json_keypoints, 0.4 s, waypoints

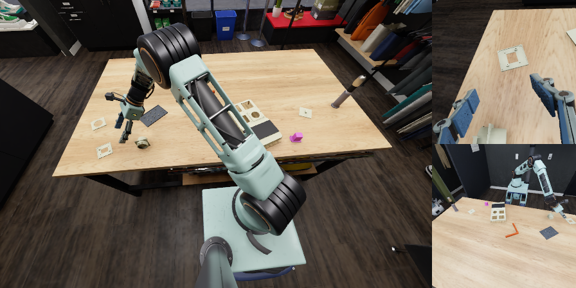R 415 543 864, -30 63 -71, 91 42 -1, 87. Base. Camera -14 129 1426, 50 -5 -87, -9 -100 0
{"arm": {"points": [451.2, 467.4, 949.2, 366.4, 520.4, 864.0, 463.6, 566.0, 863.2]}, "base": [0.0, 0.0, 0.000]}

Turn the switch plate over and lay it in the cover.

{"arm": {"points": [450.1, 534.2, 872.6, 355.5, 609.9, 821.7, 452.9, 655.2, 821.3]}}
